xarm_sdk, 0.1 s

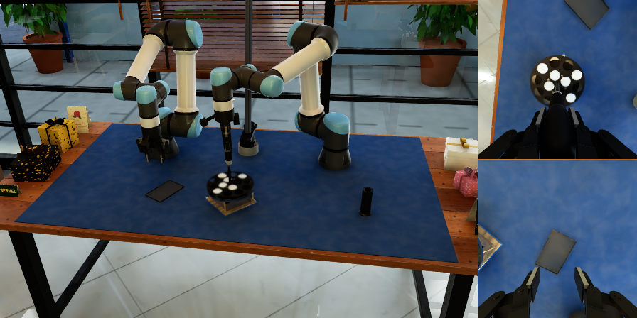R 434 -305 950, 1 0 -100, 0 -100 0, 52. L 433 1 1032, 0 3 -100, -97 -26 0, 34. Camera 2000 385 1867, -85 -19 -49, -19 98 -4
right.set_servo_cartesian([433.5, -305.4, 950.3, 179.9, -0.3, 0.0])
right.set_gripper_position(520)
left.set_servo_cartesian([432.7, 0.8, 1031.5, -179.8, 1.7, -75.2])
left.set_gripper_position(336)

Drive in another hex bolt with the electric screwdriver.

left.set_servo_cartesian([432.6, 1.1, 1027.2, -179.6, 1.7, -75.2])
left.set_gripper_position(239)
